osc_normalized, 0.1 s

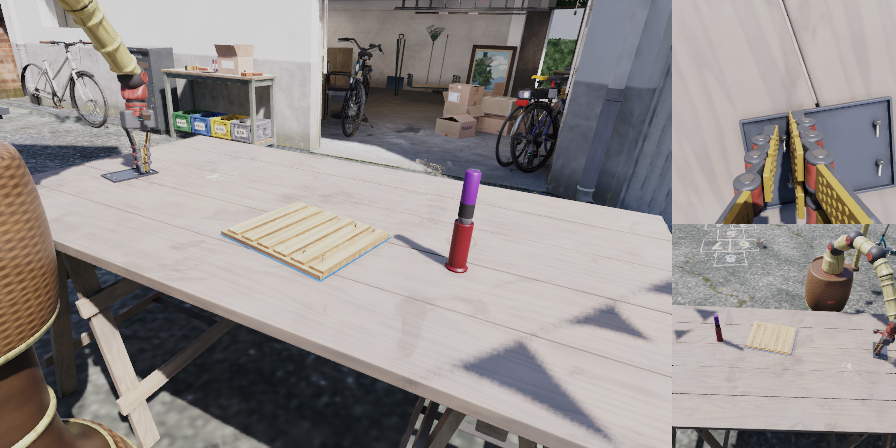R 680 258 30, -10 -8 -99, -95 32 7, 10. Base. Camera -214 -897 437, 82 40 -41, 45 -89 4

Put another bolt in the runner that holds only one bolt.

[-0.002, 0.004, -0.010, 0.000, 0.000, 0.000, 0.85, 0.000, 0.000, 0.000]
